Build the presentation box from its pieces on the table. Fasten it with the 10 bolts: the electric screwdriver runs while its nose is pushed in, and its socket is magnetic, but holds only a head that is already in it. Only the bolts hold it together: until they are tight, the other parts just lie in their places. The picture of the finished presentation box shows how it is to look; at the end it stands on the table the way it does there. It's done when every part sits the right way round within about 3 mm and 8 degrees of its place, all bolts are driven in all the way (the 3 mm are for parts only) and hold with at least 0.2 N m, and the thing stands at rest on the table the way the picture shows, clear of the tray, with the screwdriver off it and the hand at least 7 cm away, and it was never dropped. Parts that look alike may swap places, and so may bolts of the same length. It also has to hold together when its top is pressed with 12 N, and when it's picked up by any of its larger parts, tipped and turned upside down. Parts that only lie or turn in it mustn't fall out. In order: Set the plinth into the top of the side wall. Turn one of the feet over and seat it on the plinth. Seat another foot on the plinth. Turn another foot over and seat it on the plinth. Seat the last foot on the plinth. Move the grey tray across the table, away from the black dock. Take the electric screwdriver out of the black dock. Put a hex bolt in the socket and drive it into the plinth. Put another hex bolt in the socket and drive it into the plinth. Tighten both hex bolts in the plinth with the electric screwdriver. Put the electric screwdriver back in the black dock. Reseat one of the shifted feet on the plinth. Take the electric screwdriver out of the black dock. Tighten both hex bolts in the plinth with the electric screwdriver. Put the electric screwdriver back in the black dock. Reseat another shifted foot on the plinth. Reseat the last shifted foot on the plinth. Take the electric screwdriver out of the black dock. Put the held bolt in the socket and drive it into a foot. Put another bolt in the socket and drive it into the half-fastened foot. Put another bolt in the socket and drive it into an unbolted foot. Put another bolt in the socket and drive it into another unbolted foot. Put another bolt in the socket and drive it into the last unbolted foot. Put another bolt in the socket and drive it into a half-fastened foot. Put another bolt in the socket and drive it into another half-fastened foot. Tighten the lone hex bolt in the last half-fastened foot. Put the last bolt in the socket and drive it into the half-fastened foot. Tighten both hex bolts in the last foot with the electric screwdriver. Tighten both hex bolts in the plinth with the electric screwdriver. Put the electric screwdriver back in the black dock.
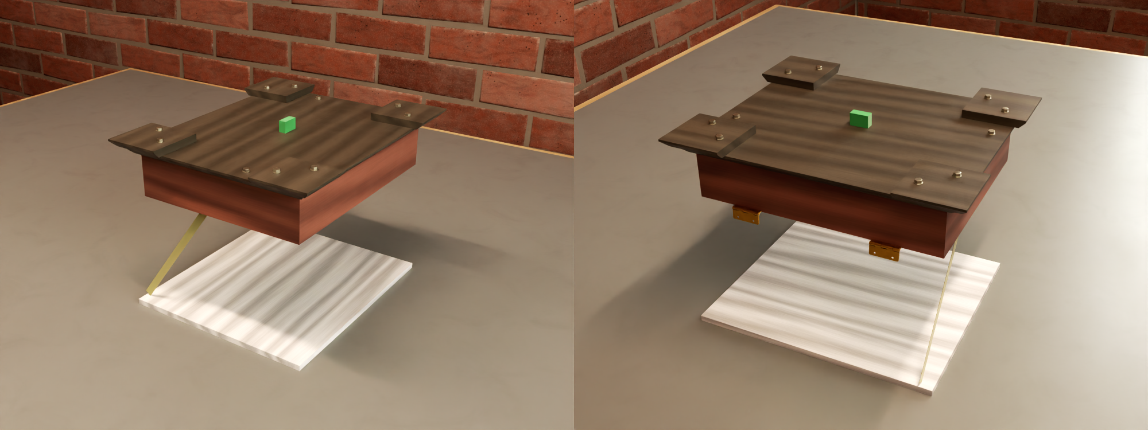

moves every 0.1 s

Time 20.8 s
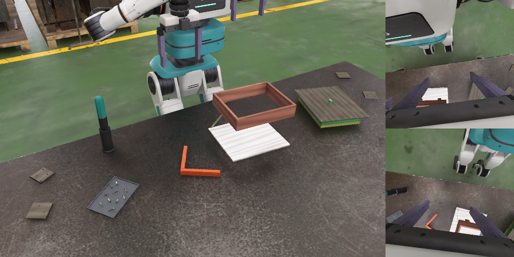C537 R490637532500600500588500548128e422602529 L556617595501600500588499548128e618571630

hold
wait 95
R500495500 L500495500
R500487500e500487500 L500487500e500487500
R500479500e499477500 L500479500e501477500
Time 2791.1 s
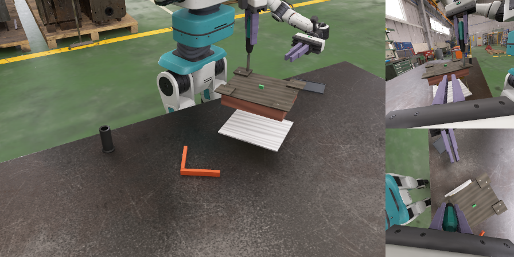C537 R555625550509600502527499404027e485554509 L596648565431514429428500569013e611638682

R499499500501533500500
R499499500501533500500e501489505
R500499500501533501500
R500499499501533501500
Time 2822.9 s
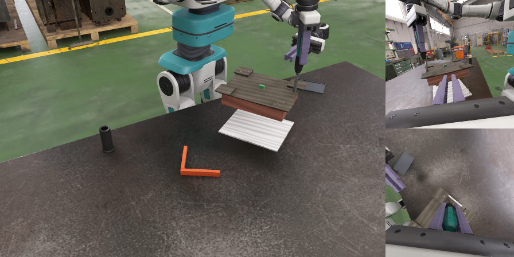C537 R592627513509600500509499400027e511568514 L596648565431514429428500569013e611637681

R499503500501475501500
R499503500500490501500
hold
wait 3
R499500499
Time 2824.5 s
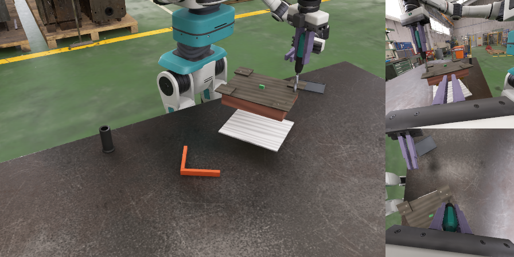C537 R592627513507600506556500417027e512569514 L596648565431514429428500569013e611637681

R498499501499455500500
R498500501499454501500
R498500500499454501500
R498500499499454501500
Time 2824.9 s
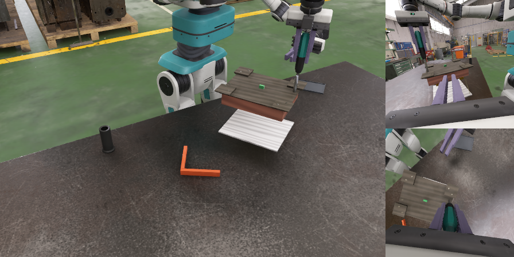C537 R592627513502600509596500473027e515570516 L596648565431514429428500569013e611637681

R498500498499454501500
R498500498499454500500
R499499499499454500500
R499499499499454500500
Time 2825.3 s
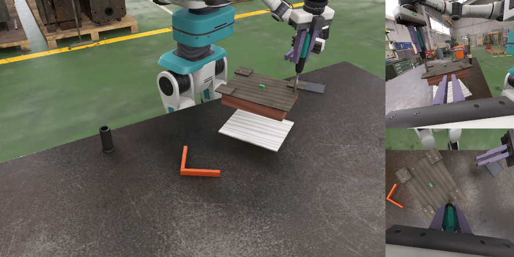C537 R591627513496600509591500542027e519571519 L596648565431514429428500569013e611637681

R499499499499454500500
R499499499499454500500
R500499499499455500500
R500499499499470500500
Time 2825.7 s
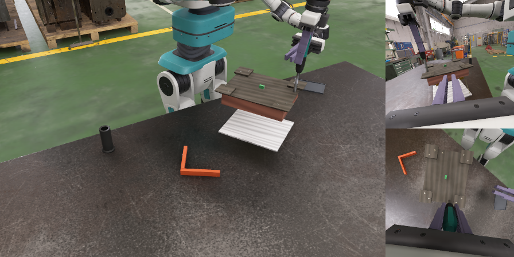C537 R591627513492600504545500589027e523571521 L596648565431514429428500569013e611637681

R500500499499488500500
hold
hold
hold
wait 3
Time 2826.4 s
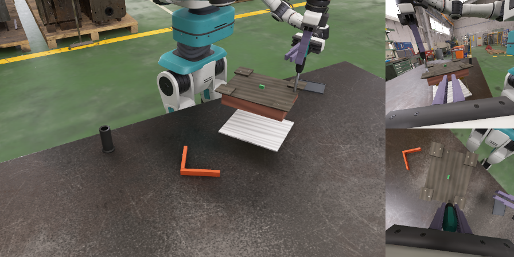C537 R591627513491600504541500591027e523571521 L596648565431514429428500569013e611637681

hold
hold
hold
hold
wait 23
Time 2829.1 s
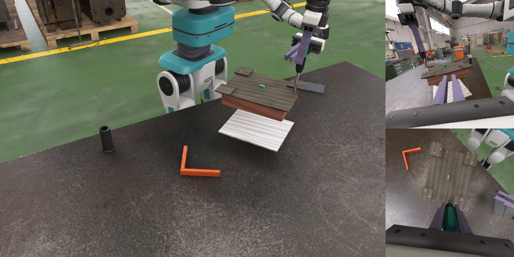C537 R591627513491600504541500591027e523571521 L596648565431514429428500569013e611637681

hold
hold
hold
hold
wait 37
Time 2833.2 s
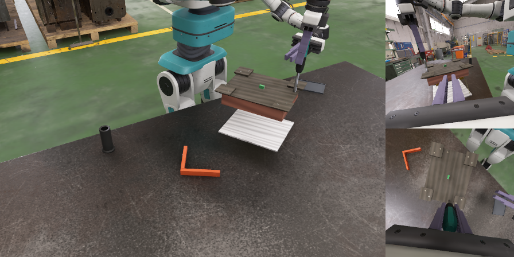C537 R591627513491600504541500591027e523571521 L596648565431514429428500569013e611637681

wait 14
R500499500
hold
R500497499
R500495499
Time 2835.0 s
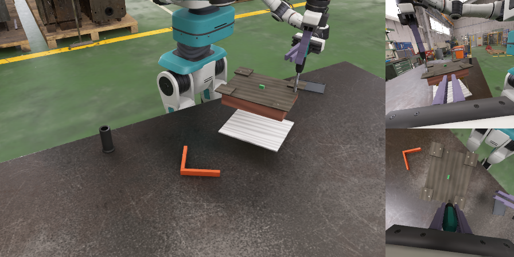C537 R591627513491600504541500591027e523571521 L596648565431514429428500569013e611637681

R500493500
R500491500
R499490501
R500485501
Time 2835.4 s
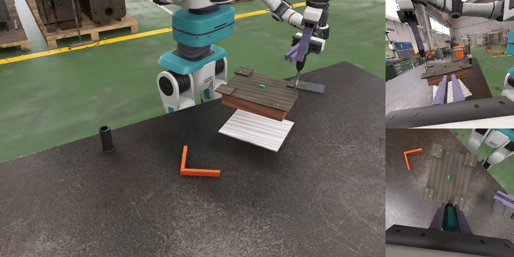C537 R590624513491600503541501591027e523570522 L596648565431514429428500569013e611637681

R500479500
R499474500
R499476500
R501483500
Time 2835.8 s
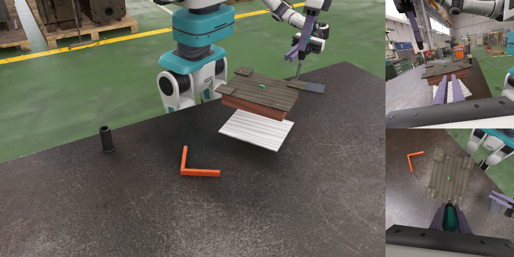C537 R590614513492600503541501591027e524565525 L596648565431514429428500569013e611637681

R501491500
R500496500
hold
hold
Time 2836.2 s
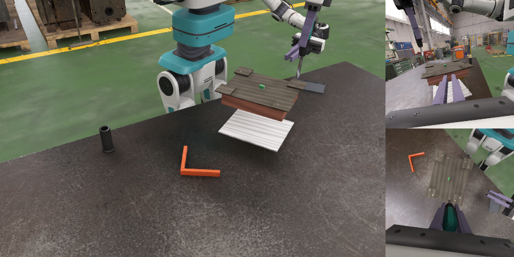C537 R591612513491600503541501591027e525564526 L596648565431514429428500569013e611637681

hold
hold
L500500500501500499500
L500499500502500498500
L500498500504500496500
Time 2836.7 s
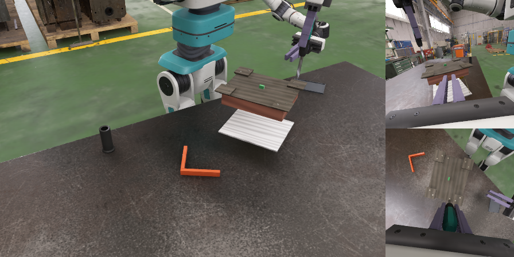C537 R591612513491600503541501591027e525564526 L596648565432517429428500569013e612637682

L500497501507500493500
L500495501509500491500
R500499500501500499500 L501493501511500490500
L501493502512500489500
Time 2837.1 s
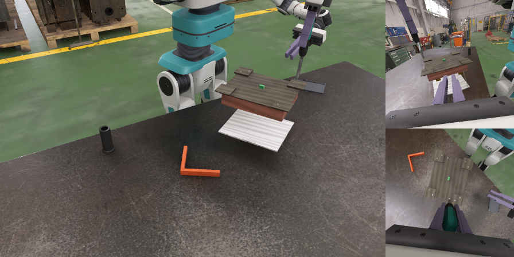C537 R591612513492600504541500591027e525564526 L597646565436537433428500569013e617629682

R500499500500500500500 L502494502513500488500
L502493502513500488500
L502492501512500489500
L502492502512500489500
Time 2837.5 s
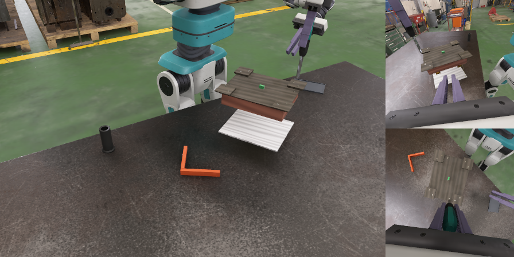C537 R591612513492600504541500591027e525564526 L597643566444560442428499569013e624620678

L502492503512501488500
L503492503512501488500
L502492502512500489500
L502492502512500489500
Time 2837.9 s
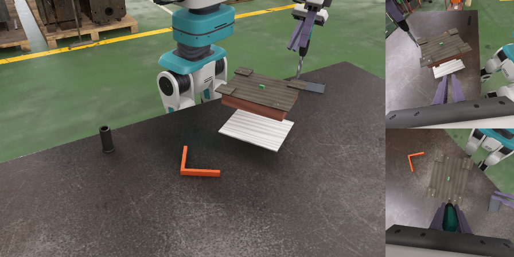C537 R591612513492600504541500591027e525564526 L599639567457578455428500569013e628612670

L503493503512500488500
L503493503513500488500
L502491503513500488500
L503490503512500489500
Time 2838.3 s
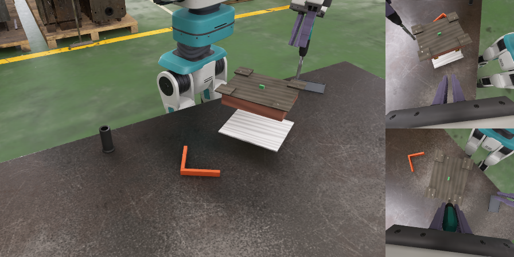C537 R591612513492600504541500591027e525564526 L600635568472592471428500569013e630603658

L503491503512500489500
L502491503512500488500
L502490503512500488500e497470473
L503490504512500489500e497466478
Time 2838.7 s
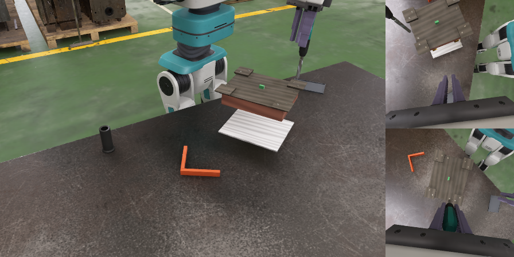C537 R591612513492600504541500591027e525564526 L601631570489599489427500569013e630592645

L503491504511500490500e495468481
L503493503508500492500e495475486
L502495501505500495500
L501499501503500498500e498491496
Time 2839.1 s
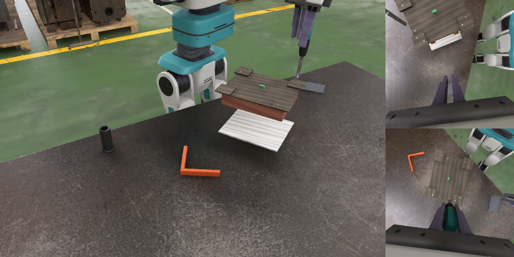C537 R591612513492600504541500591027e525564526 L602629571500600500427499569013e628582639

hold
hold
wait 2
B500500499
R497499499 L498500499500501500500 B500500492
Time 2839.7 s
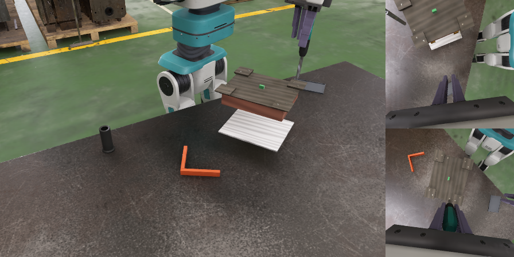C537 R591612513492600504541500591027e525564526 L602629571500600501427499569013e627580638

R491499494500502500500 L495500493500503500500 B500500478
R482499487500504500500 L490499485500504500500 B500500463
R475499483501506499500 L486499481500505499500 B500500450
R473499485501506499500 L484500482500506499500 B500500440
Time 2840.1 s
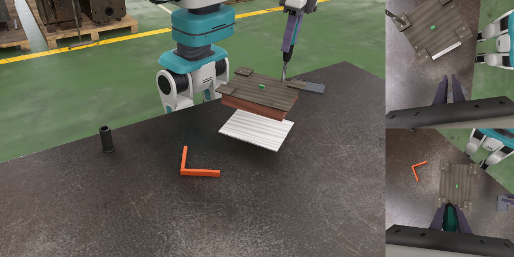C537 R571612501493600504555500584027e506564519 L592629556500600501439499579013e624580620

R476498490500505500500 L485500486500505500500 B500500433
R482498494500503501500 L489500490500504500500 B500500431
R489498497500502501500 L493500494 B500500432
R497499500 L498500499 B500500438
